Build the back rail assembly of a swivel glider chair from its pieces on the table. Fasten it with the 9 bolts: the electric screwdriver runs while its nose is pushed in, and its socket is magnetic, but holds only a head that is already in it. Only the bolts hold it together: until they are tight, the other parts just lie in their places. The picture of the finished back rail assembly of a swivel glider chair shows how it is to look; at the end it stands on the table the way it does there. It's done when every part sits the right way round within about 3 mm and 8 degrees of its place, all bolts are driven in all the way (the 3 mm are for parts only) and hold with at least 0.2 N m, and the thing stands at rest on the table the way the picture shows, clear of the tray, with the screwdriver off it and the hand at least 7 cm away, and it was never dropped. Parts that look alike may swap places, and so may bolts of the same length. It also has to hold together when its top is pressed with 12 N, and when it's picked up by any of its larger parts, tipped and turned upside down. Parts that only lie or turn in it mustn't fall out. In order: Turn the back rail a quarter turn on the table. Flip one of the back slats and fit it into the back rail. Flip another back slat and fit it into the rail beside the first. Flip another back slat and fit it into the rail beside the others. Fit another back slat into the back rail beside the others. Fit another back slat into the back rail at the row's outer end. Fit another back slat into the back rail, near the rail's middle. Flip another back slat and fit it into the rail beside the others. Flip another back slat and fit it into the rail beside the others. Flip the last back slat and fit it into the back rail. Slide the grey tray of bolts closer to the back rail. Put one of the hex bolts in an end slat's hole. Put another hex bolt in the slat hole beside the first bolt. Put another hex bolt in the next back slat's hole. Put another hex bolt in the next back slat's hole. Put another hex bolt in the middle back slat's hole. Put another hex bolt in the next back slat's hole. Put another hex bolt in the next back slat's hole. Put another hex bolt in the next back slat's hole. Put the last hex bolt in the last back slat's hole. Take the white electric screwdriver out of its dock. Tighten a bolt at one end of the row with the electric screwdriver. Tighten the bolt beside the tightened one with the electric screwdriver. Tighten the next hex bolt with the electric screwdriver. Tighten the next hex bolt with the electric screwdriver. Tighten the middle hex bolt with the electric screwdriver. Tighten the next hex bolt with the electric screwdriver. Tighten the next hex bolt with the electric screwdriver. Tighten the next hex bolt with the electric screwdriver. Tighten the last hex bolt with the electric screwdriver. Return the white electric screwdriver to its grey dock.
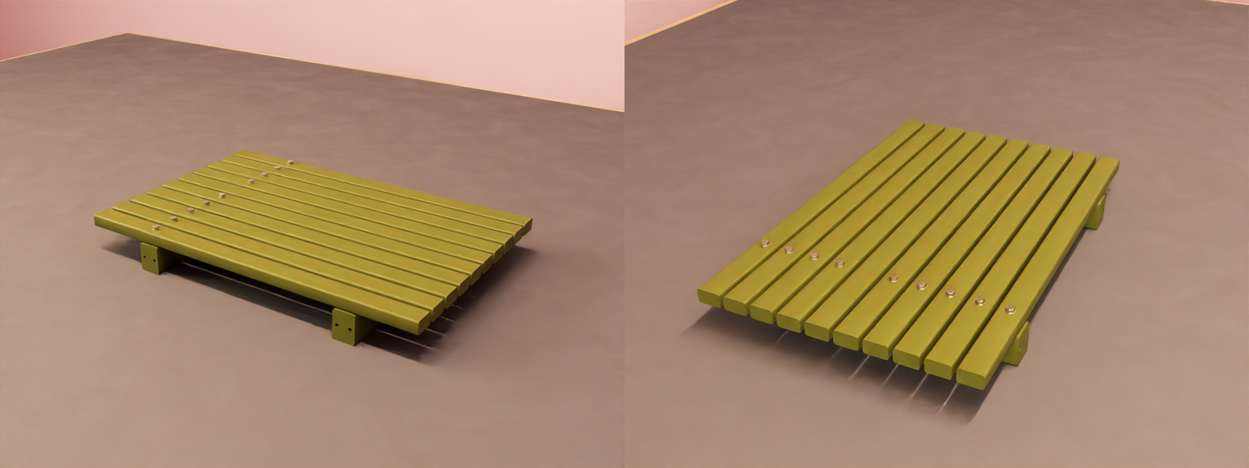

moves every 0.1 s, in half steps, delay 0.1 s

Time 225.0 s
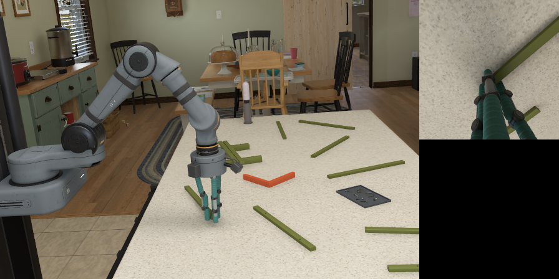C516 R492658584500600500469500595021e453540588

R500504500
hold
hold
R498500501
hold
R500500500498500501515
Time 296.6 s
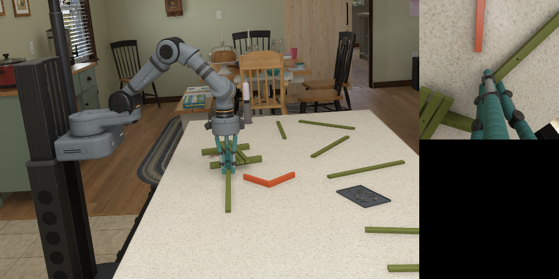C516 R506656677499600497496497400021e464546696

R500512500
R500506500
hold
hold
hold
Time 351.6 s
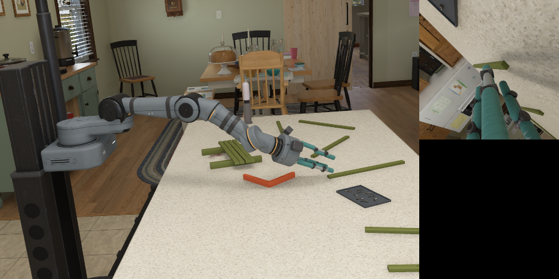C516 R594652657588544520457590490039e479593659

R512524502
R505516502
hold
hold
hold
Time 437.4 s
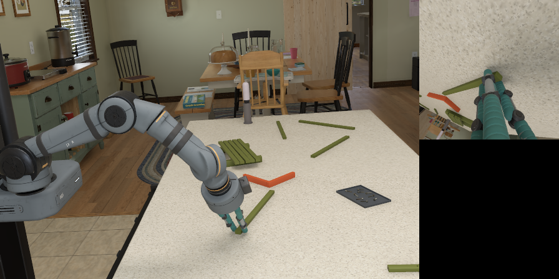C516 R510657565523582552467557425024e445563533

hold
hold
hold
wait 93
R500498500500500500512
R500486500
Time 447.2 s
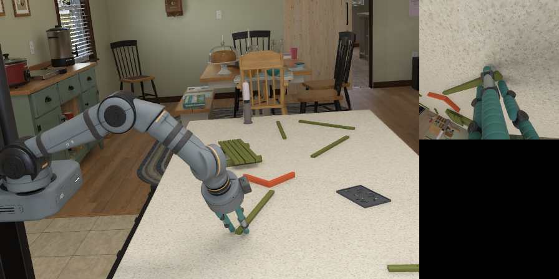C516 R510657565523582552467557425035e445563533

R502474504499502503500
R504464509499508507500
R508462518498516512500
R511470526497524519500e504476531
R515480535493532525500
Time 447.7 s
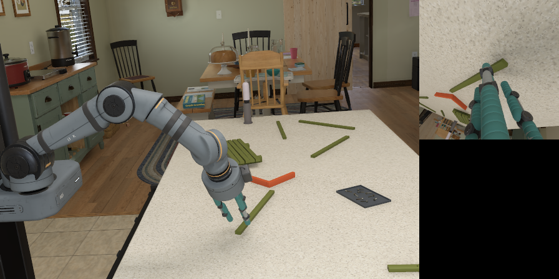C516 R512649569521585549453553429046e445557537

R518490542492538527500
R520494548491544530500
R522498547490546528500
R522498547489546526500
R518496547489548524500
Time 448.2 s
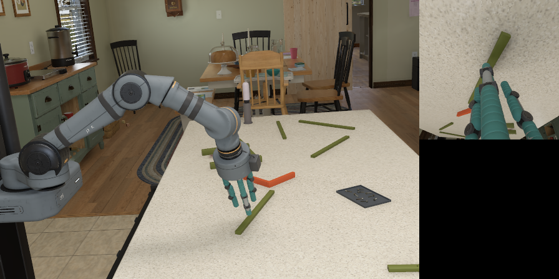C516 R517647581514593534418530452046e453553553

R518496547488548523500
R518496547487548521500
R520496546486550519500
R520496546486550517500
R520496546486550517500
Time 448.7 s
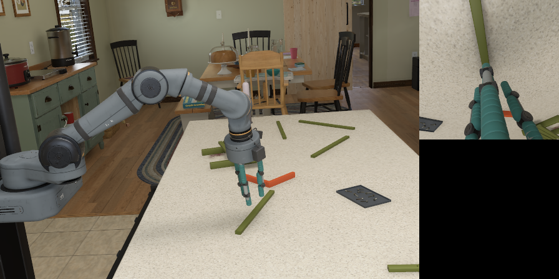C516 R522645594508598518401509493046e461555571

R519498544485550515500
R519498544483548512500
R517498540484544509500
R512498534488536507500
R509500522491526504500
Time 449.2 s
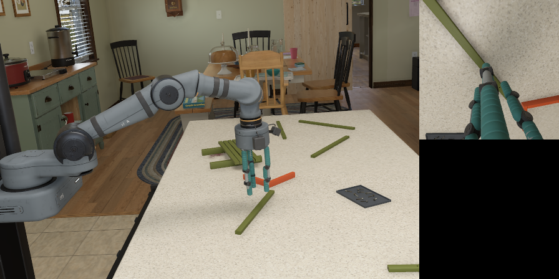C516 R527644605501600503406500535046e469566589

R508500514494516502500
R505500507496506502500
R501500502
hold
hold
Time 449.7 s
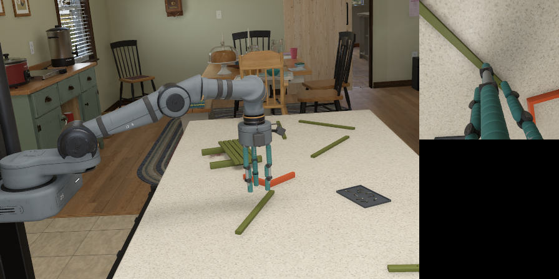C516 R528644606499600500409500541046e470570594

hold
hold
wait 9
R500502500500500500494
R499508498
R498518494
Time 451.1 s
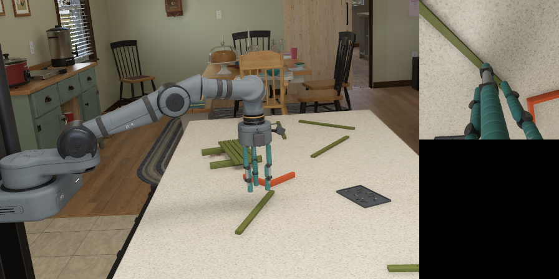C516 R528645606500600500409500541040e470570594

R496528491
R493534490
R493538490
R495536493
R498528494
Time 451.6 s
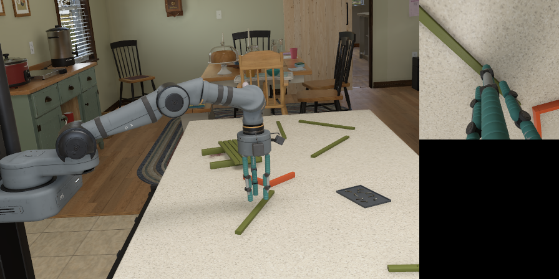C516 R526653604499600499409500541040e470570591

R499520498
R501512497
R502506499
hold
hold
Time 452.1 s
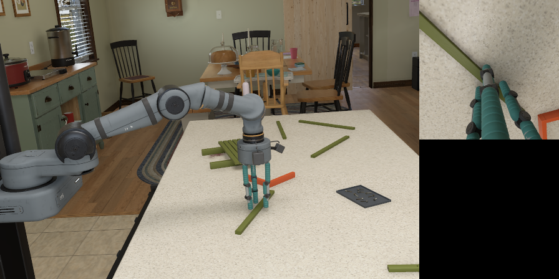C516 R526658603500600500409500541040e470571590

R500500500500500500460
hold
hold
hold
hold
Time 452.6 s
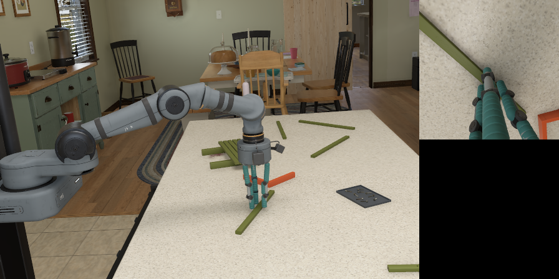C516 R526658603500600500409500541028e470571590

hold
hold
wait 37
R500494500
R500484500
R499468498
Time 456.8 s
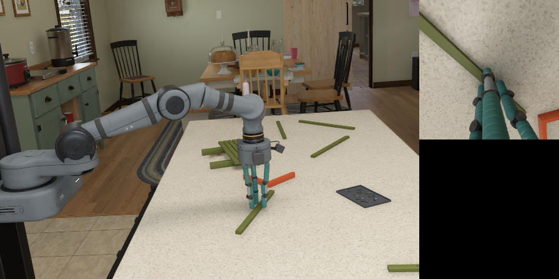C516 R526657603500600500409500541027e470571590

R501454497
R501448497
R500448500
R498460501
R500474500
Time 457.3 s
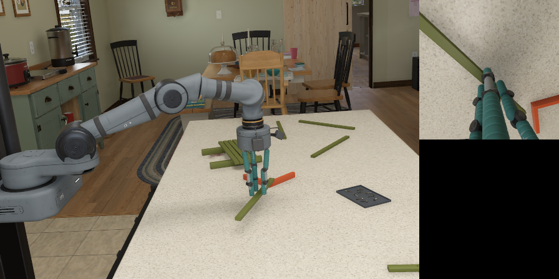C516 R527644603500600500409500541027e469566591

R500488500
hold
hold
hold
hold
B500502500
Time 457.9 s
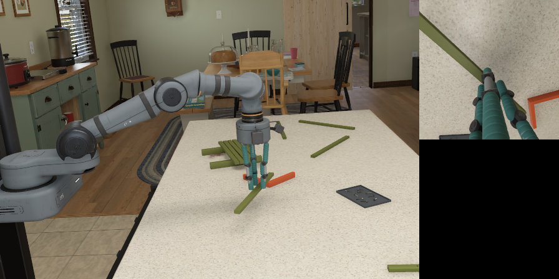C516 R527642603500600500409500541027e469566591

B500508500
B500517500
B500525500
B500533499
B500540499
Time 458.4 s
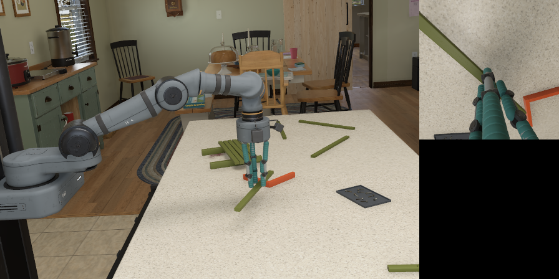C516 R527642611500600500409500541027e470566601

B500547499
B500553500
B500558500
B500562499
B500565499
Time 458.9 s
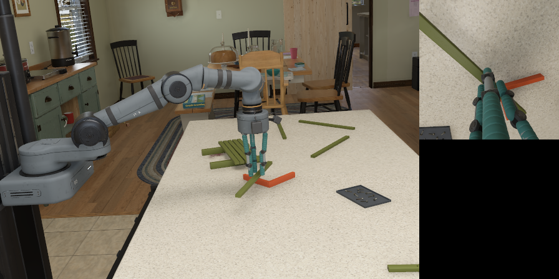C516 R529642639500600500409500541027e472566631

B500567499
B500569499
B500570499
B500570499
B500568499
